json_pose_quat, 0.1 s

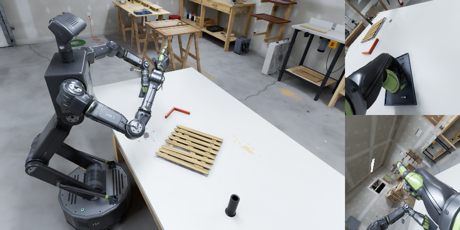R 491 113 439, -27 96 11, 96 25 15, 0, tips 68 94 79, 22 36 67, 6 31 58, -11 29 55, -27 36 68. L 440 420 -2, -4 -4 -100, 2 100 -4, 0, tips 18 -39 106, 19 -53 107, 6 -43 74, -10 -40 66, -21 -39 60. Base. Camera 260 -1161 942, 21 78 -59, 97 -23 4
{"right": {"position": [0.491, 0.113, 0.439], "rotation": [0.559, -0.363, -0.559, -0.494], "gripper": 0.000, "thumb": [0.068, 0.094, 0.079], "index": [0.022, 0.036, 0.067], "middle": [0.006, 0.031, 0.058], "ring": [-0.011, 0.029, 0.055], "little": [-0.027, 0.036, 0.068]}, "left": {"position": [0.440, 0.420, -0.002], "rotation": [0.021, -0.012, -0.999, 0.020], "gripper": 0.000, "thumb": [0.018, -0.039, 0.106], "index": [0.019, -0.053, 0.107], "middle": [0.006, -0.043, 0.074], "ring": [-0.010, -0.040, 0.066], "little": [-0.021, -0.039, 0.060]}, "base": [0.000, 0.000, 0.000]}

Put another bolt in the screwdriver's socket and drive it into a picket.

{"right": {"rotation": [0.557, -0.364, -0.561, -0.493], "thumb": [0.065, 0.095, 0.079], "index": [0.023, 0.037, 0.063], "middle": [0.005, 0.036, 0.056], "ring": [-0.012, 0.031, 0.051], "little": [-0.028, 0.037, 0.066]}, "left": {"position": [0.440, 0.421, -0.005], "rotation": [0.022, -0.012, -1.000, 0.019], "thumb": [0.018, -0.041, 0.105], "index": [0.019, -0.051, 0.106], "middle": [0.006, -0.043, 0.071], "ring": [-0.010, -0.040, 0.063], "little": [-0.021, -0.039, 0.058]}}
